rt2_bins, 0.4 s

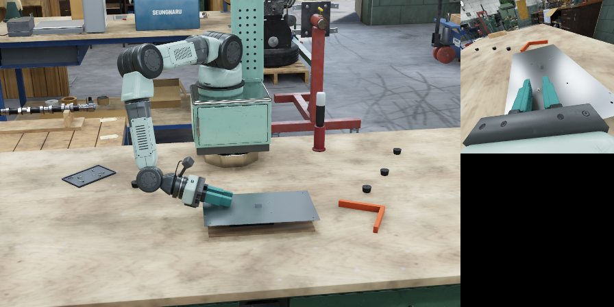R 443 -55 58, 16 95 -26, 99 -17 1, 24. Camera 2013 -197 838, -92 9 -38, 10 99 -2

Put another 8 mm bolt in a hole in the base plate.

0 119 116 155 119 129 144 190
